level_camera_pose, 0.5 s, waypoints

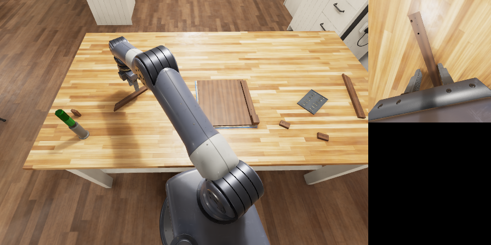R -257 658 612, 0 100 0, 69 0 -72, 44. Base. Camera 1480, 0 86 51, 100 0 0
R436665403500600500569500428044 B500500500

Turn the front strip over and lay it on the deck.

R436676403500600500570500429044
